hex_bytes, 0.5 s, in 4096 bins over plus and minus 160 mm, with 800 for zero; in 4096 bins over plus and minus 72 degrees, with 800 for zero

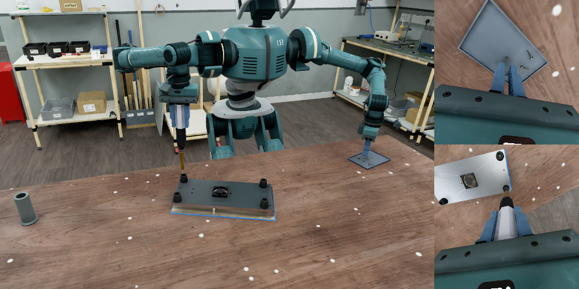R -109 401 903, 0 100 0, -100 0 6, 29. L 603 621 1126, 1 100 -1, -51 0 -86, 9. Base. Camera 656, 0 47 89, 100 -1 0

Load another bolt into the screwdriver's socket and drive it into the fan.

80C7E4868800800800FF8800800800800800800EA3800800800
